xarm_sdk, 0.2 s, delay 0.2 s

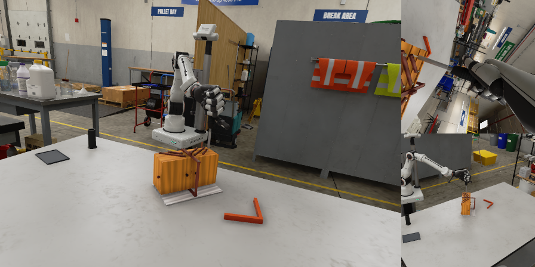R 612 610 311, 89 35 -27, -34 94 10, 0, tips 92 136 113, 31 50 89, 8 54 78, -17 56 80, -41 61 67. Base. Camera 1332 1049 503, -81 -51 -30, -56 82 10
arm.set_servo_cartesian([612.0, 609.6, 311.2, 160.7, 73.1, -178.6])
arm.set_gripper_position(0)
arm.move_thumb(91.6, 135.8, 112.7)
arm.move_index(31.2, 50.2, 88.9)
arm.move_middle(7.8, 53.9, 78.2)
arm.move_ring(-16.9, 56.2, 79.7)
arm.move_little(-41.2, 61.1, 67.4)
base.move(0.0, 0.0, 0.0)

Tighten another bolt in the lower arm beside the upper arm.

arm.set_servo_cartesian([610.4, 607.9, 309.7, 161.0, 73.1, -178.3])
arm.move_thumb(91.6, 136.1, 113.7)
arm.move_index(31.7, 51.0, 87.0)
arm.move_middle(7.5, 55.9, 77.6)
arm.move_ring(-17.7, 58.5, 77.5)
arm.move_little(-41.4, 61.2, 67.7)
base.move(-0.1, 0.1, 0.0)
